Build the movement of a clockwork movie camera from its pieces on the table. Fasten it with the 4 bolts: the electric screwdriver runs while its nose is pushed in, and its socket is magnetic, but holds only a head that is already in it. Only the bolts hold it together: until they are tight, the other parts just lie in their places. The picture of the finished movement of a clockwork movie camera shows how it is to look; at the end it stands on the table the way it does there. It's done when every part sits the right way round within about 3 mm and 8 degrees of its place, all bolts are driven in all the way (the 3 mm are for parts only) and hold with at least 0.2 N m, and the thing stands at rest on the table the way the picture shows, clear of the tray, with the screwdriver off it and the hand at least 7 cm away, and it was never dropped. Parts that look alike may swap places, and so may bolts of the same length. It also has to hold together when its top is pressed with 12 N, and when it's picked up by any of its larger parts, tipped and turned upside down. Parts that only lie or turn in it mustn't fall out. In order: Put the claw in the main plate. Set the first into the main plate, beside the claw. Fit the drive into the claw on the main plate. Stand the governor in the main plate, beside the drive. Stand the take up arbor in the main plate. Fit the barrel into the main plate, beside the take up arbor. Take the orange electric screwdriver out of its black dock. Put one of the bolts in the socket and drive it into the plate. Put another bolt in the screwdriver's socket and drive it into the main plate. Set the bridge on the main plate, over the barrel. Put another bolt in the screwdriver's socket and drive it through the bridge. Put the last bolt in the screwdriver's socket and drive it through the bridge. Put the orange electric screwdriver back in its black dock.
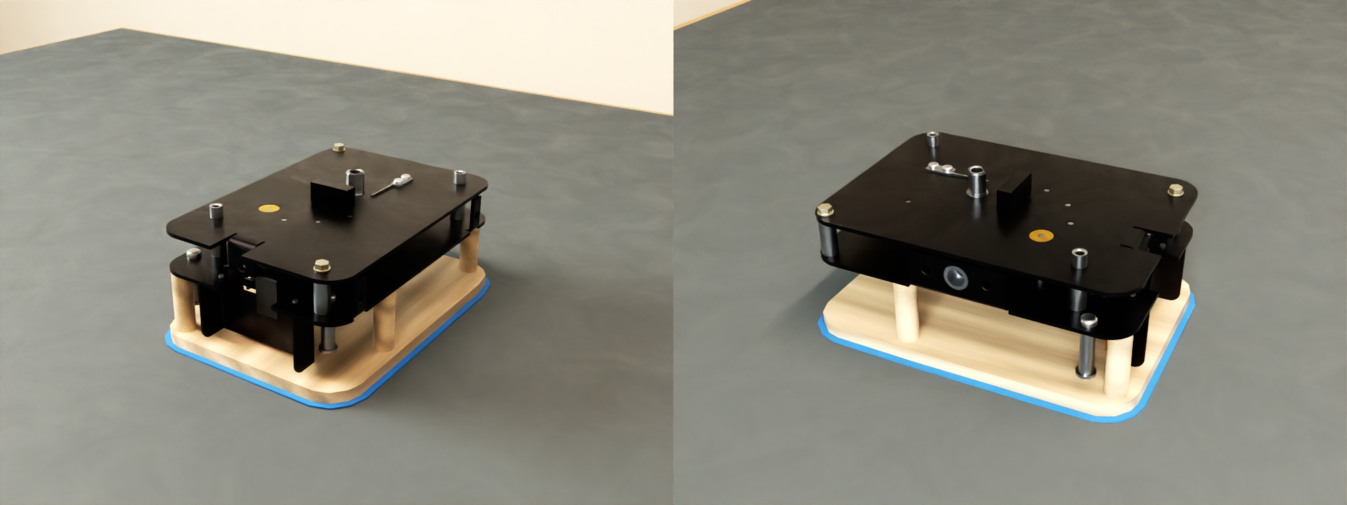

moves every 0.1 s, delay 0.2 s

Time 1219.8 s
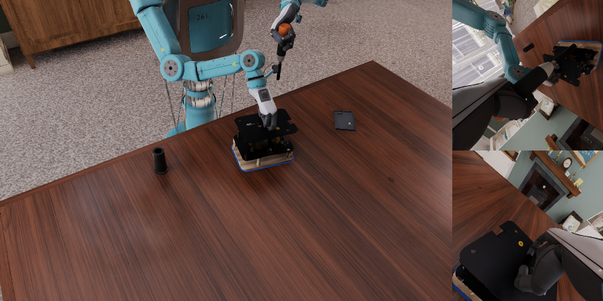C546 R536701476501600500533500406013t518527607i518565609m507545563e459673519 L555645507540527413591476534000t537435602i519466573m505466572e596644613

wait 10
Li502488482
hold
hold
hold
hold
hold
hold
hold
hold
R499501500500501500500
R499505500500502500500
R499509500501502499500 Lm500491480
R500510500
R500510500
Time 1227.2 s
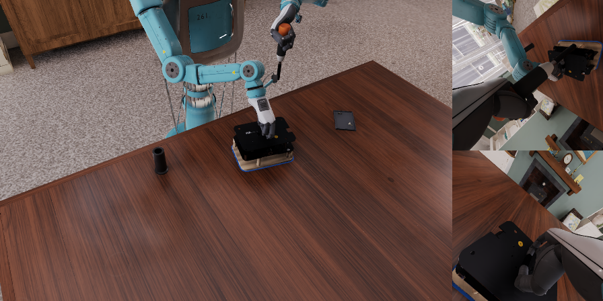C546 R536711476501600500531500405013t518527607i518565609m507545563e459677524 L555645507540527413591476534000t537434601i520466573m505466572e596644613

R500499500
hold
R500499501
Lt497494497
R499499501
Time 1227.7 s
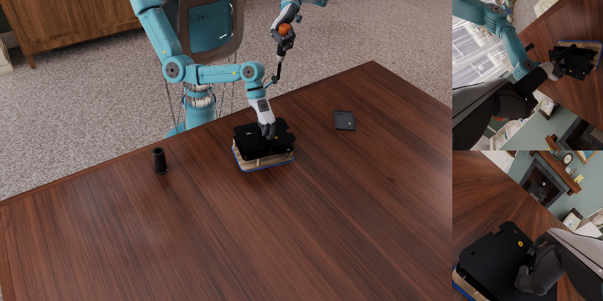C546 R536712476501600501531500405013t518527607i518565609m507545563e459677524 L555645507540527413591476534000t537434602i520466573m505466572e596644613

hold
R499499499
hold
hold
Li502488482
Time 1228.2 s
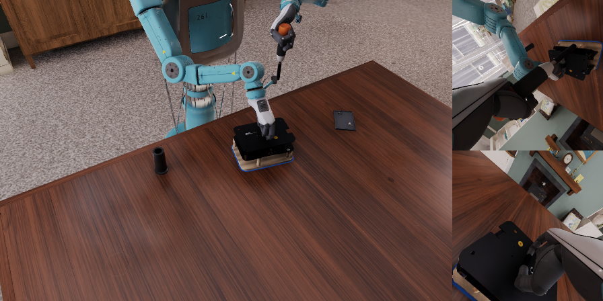C546 R535712476501600500531500405013t518527607i518565609m507545563e459677524 L555645507540527413591476534000t537435602i520466573m505466572e596644613

R501499500
R501500500
R500500501
hold
hold
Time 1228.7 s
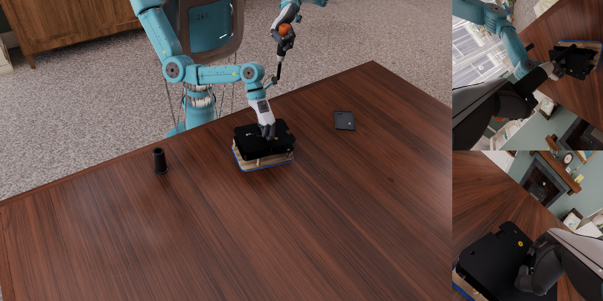C546 R536713476501600501531500405013t518527607i518565609m507545563e459677525 L555645507540527413591476534000t537435602i519466573m505466572e596644613

hold
hold
Re511508521
hold
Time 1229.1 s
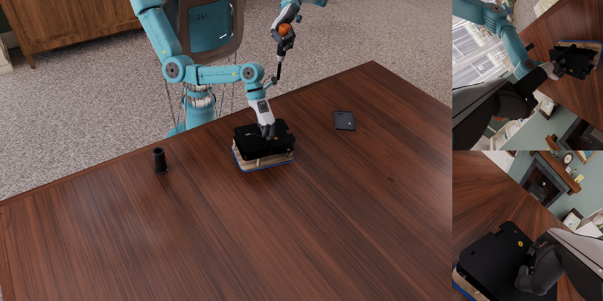C546 R536713476501600500531500405013t518527607i518565609m507545563e459677525 L555645507540527413591476534000t537435602i519466573m505466572e596644613

hold
hold
hold
hold
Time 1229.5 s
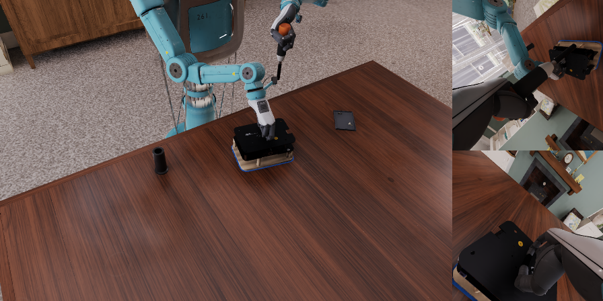C546 R536713476501600501531500405013t518527607i518565609m507545563e462679530 L555645507540527413591476534000t537435602i519466573m505466572e596644613

hold
Lt497494496
hold
hold
hold
hold
hold
hold
Li503488482
hold
hold
hold
hold
hold
hold
Lt497495497
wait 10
Li502488482
hold
hold
hold
hold
hold
R500499500
Lt497494497
R500499500
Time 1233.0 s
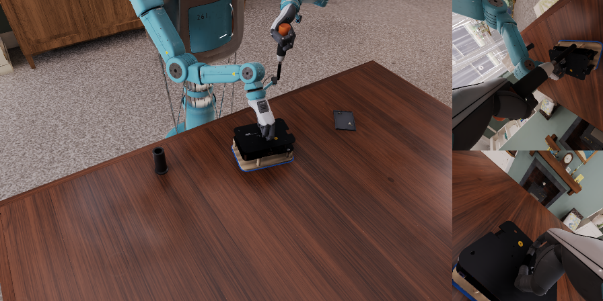C546 R536713476501600500531500405013t518527607i518565609m507545563e462679530 L555645507540527413591476534000t537435602i519466573m505466572e596644613

hold
R500499501
hold
hold
R499498501
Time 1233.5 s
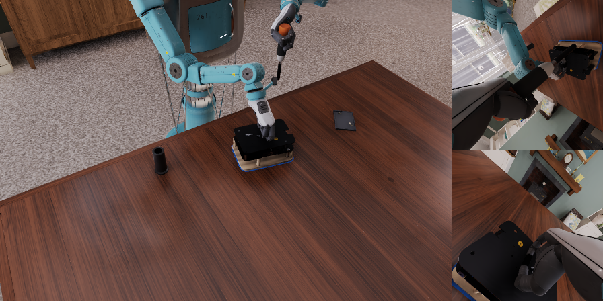C546 R536713476501600501531500405013t518527607i518565609m507545563e462680530 L555645507540527413591476534000t537435602i519466573m505466572e596644613

R499499500
hold
hold
hold
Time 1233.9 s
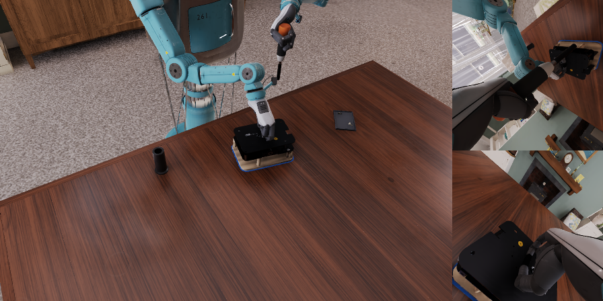C546 R535714476501600501531500405013t518527607i518565609m507545563e462680530 L555645507540527413591476534000t537435602i519466573m505466572e596644613

R500498500 Lm502491480
R501499500
hold
R500498501 Lm501491480
hold
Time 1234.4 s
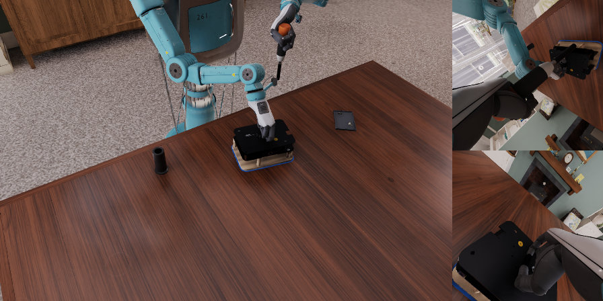C546 R536714476501600501531500405013t517527607i518565609m507545563e462680530 L555645507540527413591476534000t537435602i519466573m506466572e596644613

R499499501
R499500500
hold
Lt497493496
R500498500
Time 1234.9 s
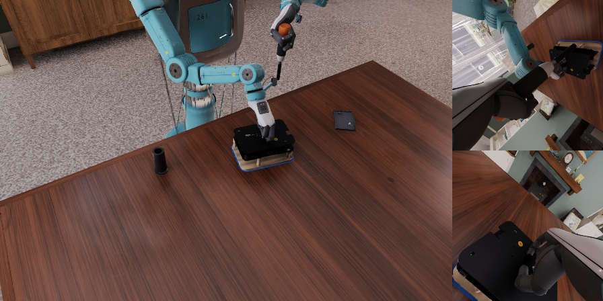C546 R536714476501600501531500405013t517527607i518565609m507545563e462680530 L555645507540527413591476534000t537435602i519466573m506466572e596644613

hold
Re512504519
hold
hold
Lm500491480
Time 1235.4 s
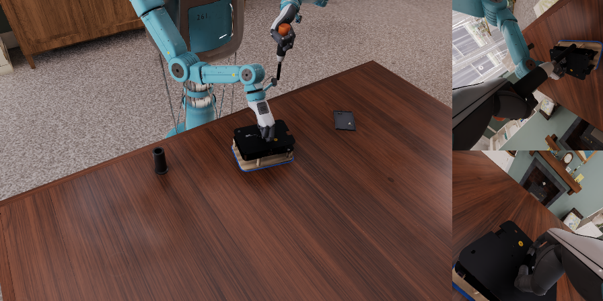C546 R536714476502600501531500405013t517527607i518565609m507545563e465681535 L555645508540527413591476534000t537435602i519466573m506466572e596644613

hold
hold
hold
hold
Lm501491480
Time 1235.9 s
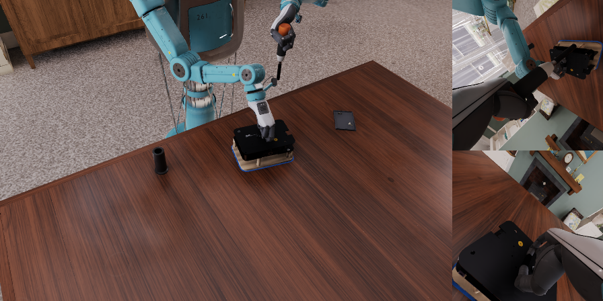C546 R536714476501600501531500405013t517527607i518565609m507545563e465681535 L555645507540527413591476534000t537435602i519466573m505466572e596644613

hold
Li503488482
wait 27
R500498500500500501500
hold
hold
R500498500499501500500
hold
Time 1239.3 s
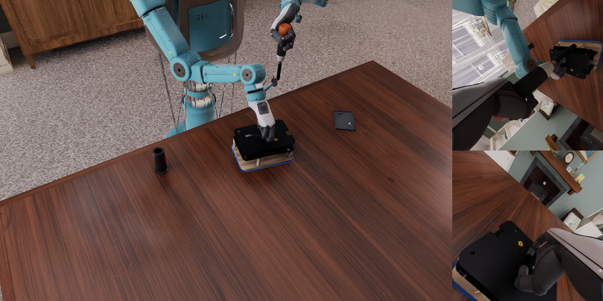C546 R536714476501600501531500405013t517527607i518565609m507545563e465680535 L555645507540527413591476534000t537435602i519466573m505466572e596644613

R500499500
hold
hold
R500498501500499500500
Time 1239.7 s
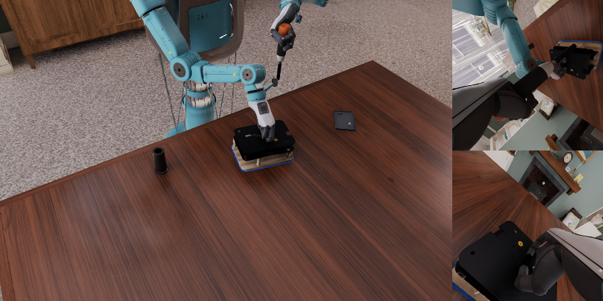C546 R536714476501600500530500405013t517527607i518565609m507545563e465680535 L555645507540527413591476534000t537435602i519466573m505466572e596644613

hold
R500499501500499500500 Li502487482m502491480
hold
hold
Lm501491480
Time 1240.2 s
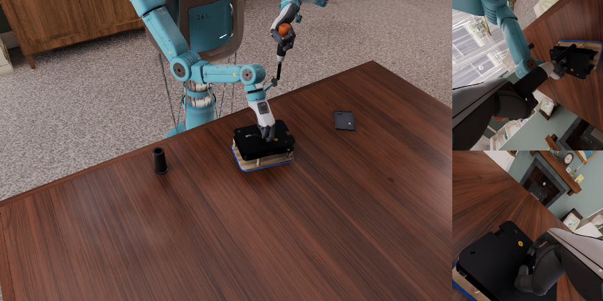C546 R536714476501600500532500405013t517527607i518565609m507545563e465681535 L555645507540527413591476534000t537435602i519466573m506466572e596644613

R500498500500501500500
hold
R500498499500501500500
hold
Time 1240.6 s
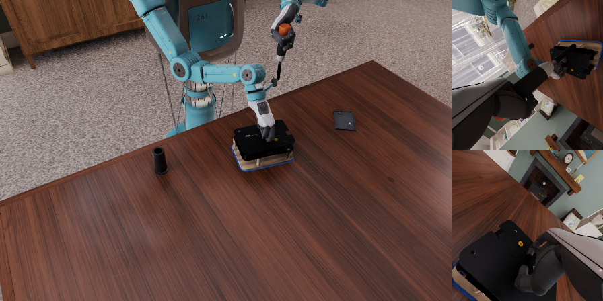C546 R536715476501600500531500405013t517527607i518565609m507545563e465681535 L555645507540527413591476534000t537435602i519466573m506466572e596644613

R500498500
R500498501
R500498501500499500500
R500499501
hold
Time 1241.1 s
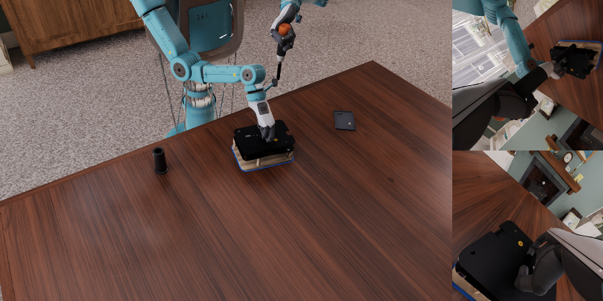C546 R536715476501600500531500405013t517527607i518565609m507545563e465681535 L555645507540527413591476534000t537435602i519466573m506466572e596644613

hold
R500499500 Lm500491480
hold
hold
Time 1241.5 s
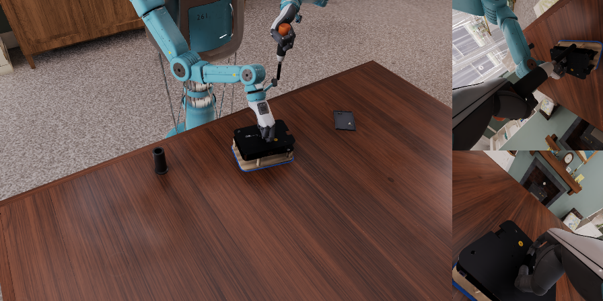C546 R536715476501600500531500405013t517527607i518565609m507545563e465681535 L555645507540527413591476534000t537435602i519466573m506466572e596644613

hold
Re512500517
Lm501491480
hold
hold
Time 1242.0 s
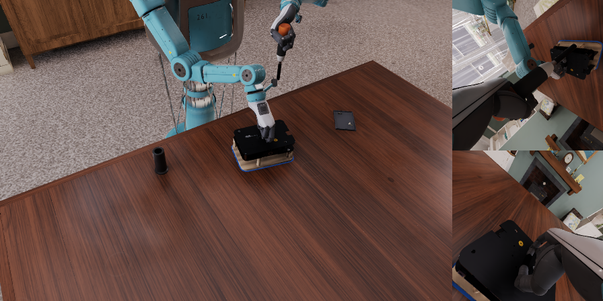C546 R536715476501600501531500405013t517527607i518565609m507545563e468681539 L554645507540527413591476534000t537435602i519466573m505466572e595644613

Lt497494496i503488482
hold
hold
hold
hold
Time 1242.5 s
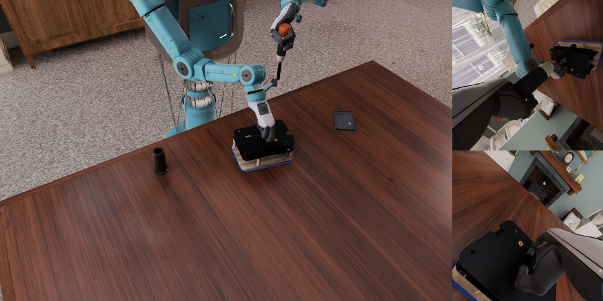C546 R536715476501600500531500405013t517527607i518565609m507545563e468681539 L555645507540527413591476534000t537435601i519466573m506466572e596644613

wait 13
Lt497495497
hold
hold
hold
Lm502491480
hold
hold
Lm501491480
Lt497494497
hold
hold
hold
hold
R500498500500500501500
R500499500499500503500
R500499501499500504500
hold
R500498500 Lm500491480
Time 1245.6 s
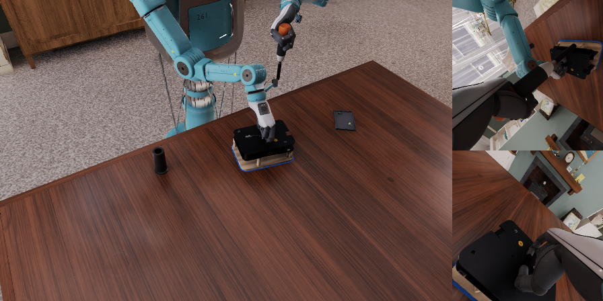C546 R535715476498600500531500405013t517527607i518565609m507545563e469680539 L555645508540527413591476534000t537435602i519466573m506466572e596644613

R500499500
hold
hold
R500499501
hold
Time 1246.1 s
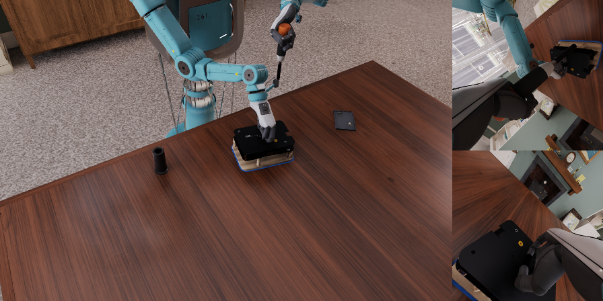C546 R535715476497600499531501405013t517527607i518565609m507545563e469680539 L555645507540527413591476534000t537435602i519466573m505466572e596644613

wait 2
R499499500
Lm501491480
R500500500 Lt497493496
hold
R500500500
